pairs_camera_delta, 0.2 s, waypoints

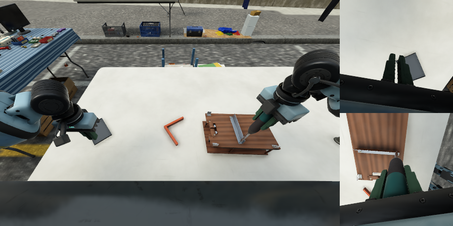R 326 32 435, 1 61 79, 26 76 -60, 33. L -300 91 470, 0 62 78, -100 0 0, 7. Base. Camera 608, 0 -62 -78

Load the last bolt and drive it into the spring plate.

R: position x=-1 y=+1 z=+1 rotation rx=+0.1 ry=+0.0 rz=+0.1 grip=-33 | L: position x=+0 y=+0 z=+0 grip=+2
